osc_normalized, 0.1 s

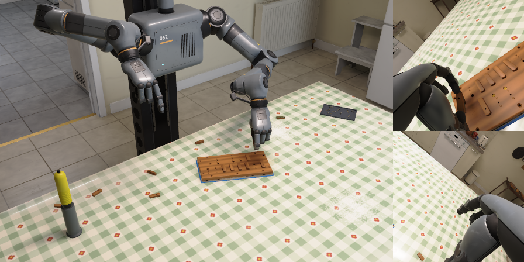R 504 -359 346, 0 0 -100, 100 0 0, 71, tips 17 -13 122, 29 105 124, 6 44 75, -13 40 67. L 599 21 83, -4 1 -100, -89 45 4, 18, tips 17 -23 108, 26 -70 108, 6 -45 63, -14 -43 56. Base. Camera 1477 -869 950, -68 48 -55, 59 81 -2

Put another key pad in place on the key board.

[0.000, 0.000, 0.000, 0.000, 0.000, 0.000, -0.48, 0.000, 0.000, 0.000, 0.000, 0.000, 0.000, 0.000, 0.000, 0.000, 0.000, 0.000, 0.000, 0.066, -0.054, -0.078, 0.002, 0.006, 0.078, 0.95, 0.000, 0.000, 0.000, 0.000, 0.000, 0.000, 0.000, 0.000, 0.000, 0.000, 0.000, 0.000, 0.000, 0.000, 0.000]
